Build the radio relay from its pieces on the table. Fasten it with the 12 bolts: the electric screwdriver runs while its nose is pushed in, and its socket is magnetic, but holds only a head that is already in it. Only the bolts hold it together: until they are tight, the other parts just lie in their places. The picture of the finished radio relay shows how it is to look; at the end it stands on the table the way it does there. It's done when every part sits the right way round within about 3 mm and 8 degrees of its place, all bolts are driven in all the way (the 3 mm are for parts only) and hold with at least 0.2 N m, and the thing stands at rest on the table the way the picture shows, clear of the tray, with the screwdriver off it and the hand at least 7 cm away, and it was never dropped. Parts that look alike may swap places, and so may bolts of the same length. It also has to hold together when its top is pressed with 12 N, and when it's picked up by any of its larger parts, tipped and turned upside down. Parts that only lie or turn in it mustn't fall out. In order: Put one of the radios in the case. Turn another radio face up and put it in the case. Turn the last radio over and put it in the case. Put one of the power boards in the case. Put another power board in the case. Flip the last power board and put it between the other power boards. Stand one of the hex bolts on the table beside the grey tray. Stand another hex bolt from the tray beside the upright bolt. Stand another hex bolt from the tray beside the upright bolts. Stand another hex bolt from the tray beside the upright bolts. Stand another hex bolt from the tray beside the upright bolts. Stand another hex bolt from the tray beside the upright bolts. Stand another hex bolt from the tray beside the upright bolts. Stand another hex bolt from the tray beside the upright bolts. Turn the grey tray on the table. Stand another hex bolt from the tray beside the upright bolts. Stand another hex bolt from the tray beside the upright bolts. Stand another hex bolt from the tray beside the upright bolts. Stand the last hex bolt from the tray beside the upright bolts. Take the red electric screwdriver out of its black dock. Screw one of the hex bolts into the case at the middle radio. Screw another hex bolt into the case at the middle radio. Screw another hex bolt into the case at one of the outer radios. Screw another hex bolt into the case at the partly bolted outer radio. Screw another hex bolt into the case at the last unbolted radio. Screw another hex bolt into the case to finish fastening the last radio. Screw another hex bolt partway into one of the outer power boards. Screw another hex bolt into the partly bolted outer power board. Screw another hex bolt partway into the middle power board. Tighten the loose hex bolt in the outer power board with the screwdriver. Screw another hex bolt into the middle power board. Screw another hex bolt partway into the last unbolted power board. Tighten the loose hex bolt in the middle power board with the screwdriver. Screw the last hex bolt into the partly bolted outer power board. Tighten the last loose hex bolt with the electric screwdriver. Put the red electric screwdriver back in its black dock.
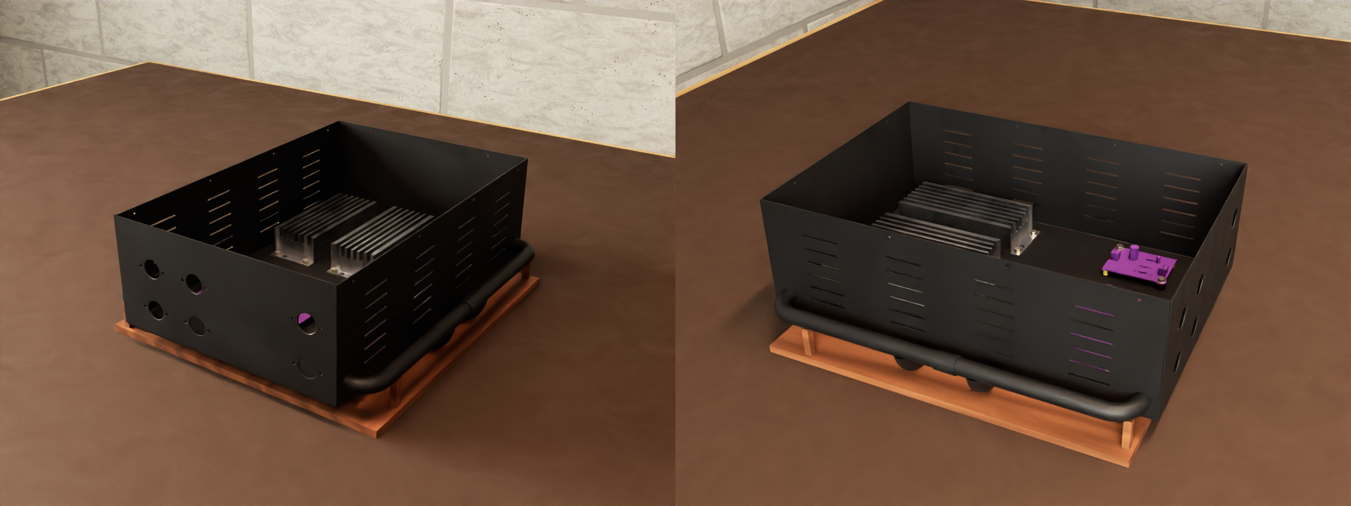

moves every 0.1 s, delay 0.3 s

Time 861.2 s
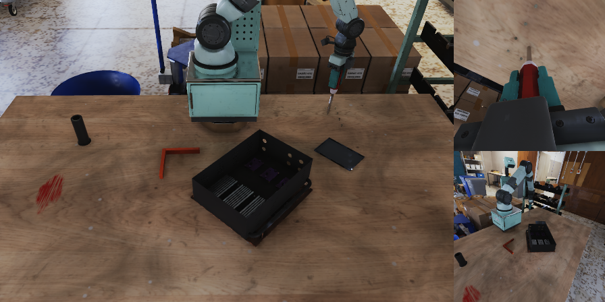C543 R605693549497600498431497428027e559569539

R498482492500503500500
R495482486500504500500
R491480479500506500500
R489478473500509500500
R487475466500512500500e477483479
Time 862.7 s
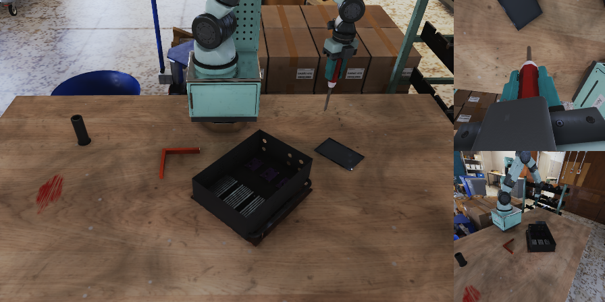C543 R589662511497600500406497465027e530550523

R461496462500520500500
R461500466500519500500
R458502467500519500500
R456503470500519500500
R456503474499520500500
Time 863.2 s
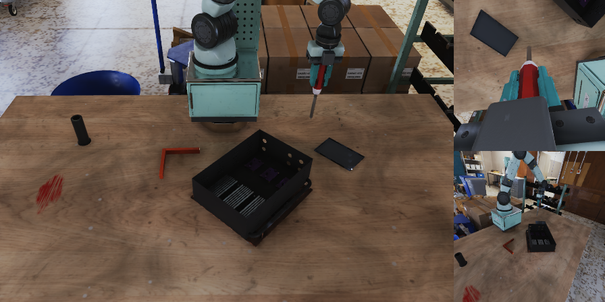C543 R571656490498600500400498498027e518545522

R455503478499520500500
R453504481500520500500
R454504484500519500500
R455505486500518500500
R461506489499515500500
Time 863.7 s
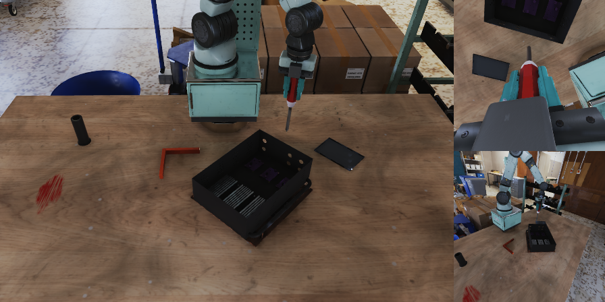C543 R549657476499600500405499532027e510544521

R464509492500514500500
R470513493500512500500
R475519494500510500500
R482525495499507501500
R489529497500504501500
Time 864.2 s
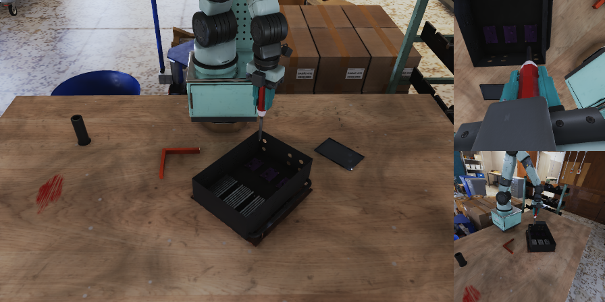C543 R527661469500600500419500559027e504543520

R495531498500502500500
R498531499
R500527500
R500520499
R500511499
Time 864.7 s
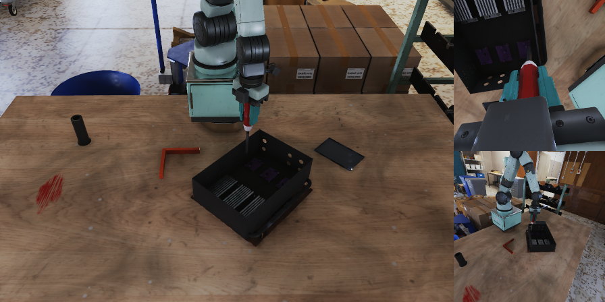C543 R519674467500600500427500568027e508547509

R500504500
hold
hold
hold
hold
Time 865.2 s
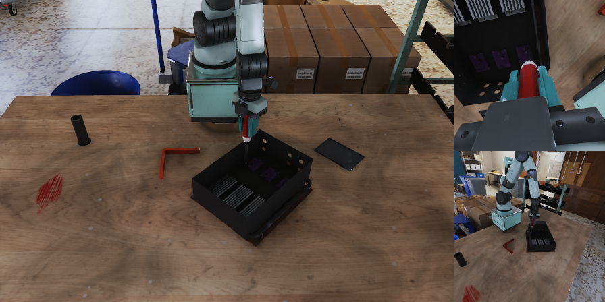C543 R519683467500600500427500568027e511551501

hold
hold
hold
hold
hold
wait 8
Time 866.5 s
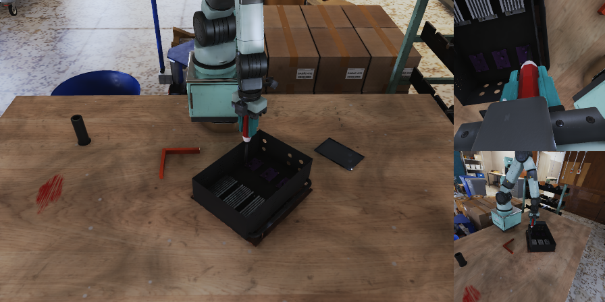C543 R519683467500600500427500568027e511551501

hold
hold
hold
hold
hold
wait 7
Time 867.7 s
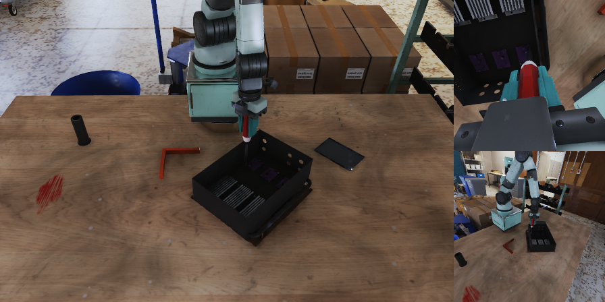C543 R519683467500600500427500568027e511551501

hold
hold
hold
hold
hold
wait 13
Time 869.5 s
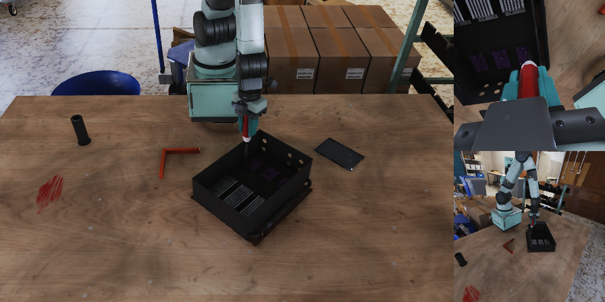C543 R519683467500600500427500568027e511551501

hold
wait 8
R500500500
R500502501
R500504502
R500504502
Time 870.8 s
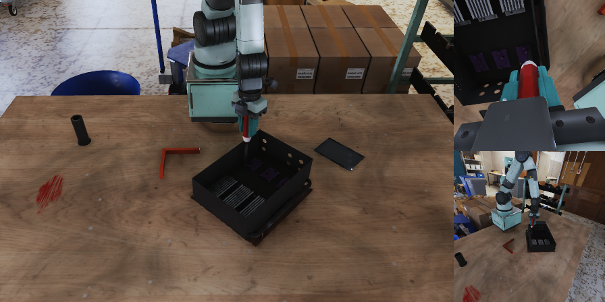C543 R519683467500600500427500568027e511551501

R500503501
R500501501
hold
hold
hold
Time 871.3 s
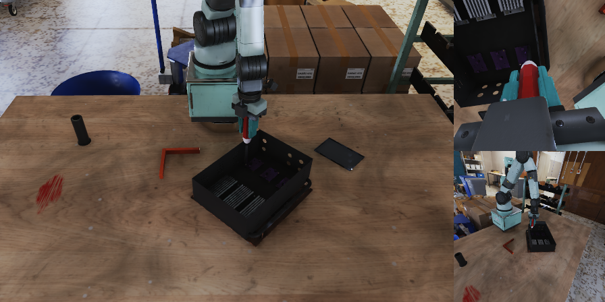C543 R519685467500600500427500568027e511552499

hold
hold
hold
hold
R500499499
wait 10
R500500500
hold
hold
R500500500
hold
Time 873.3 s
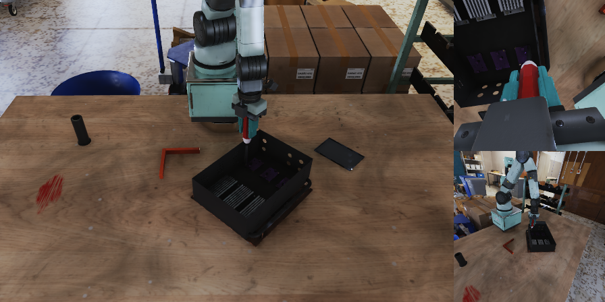C543 R519685467500600500427500568027e511552499

R500500500
R500500500
hold
R500500500
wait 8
R500500500
hold
R500500500
R500500500
hold
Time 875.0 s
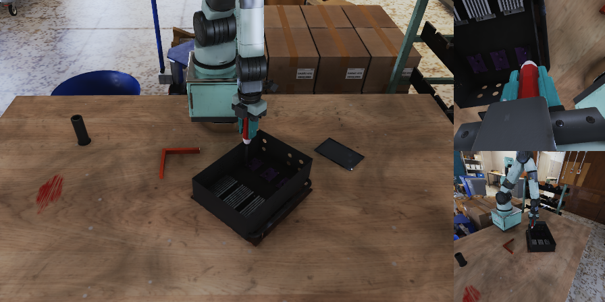C543 R519686467500600500427500568027e511552499

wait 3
Re504500501
hold
hold
R500499499
hold
R499500499
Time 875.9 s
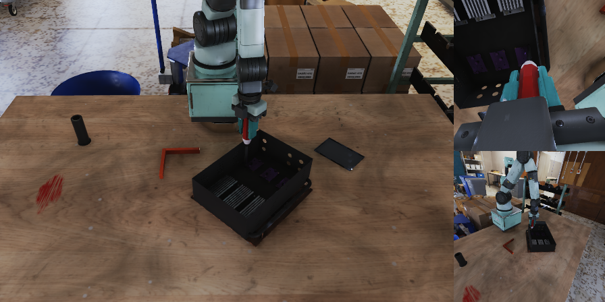C543 R519686467500600500427500568027e512552499

R499500499
hold
hold
hold
hold
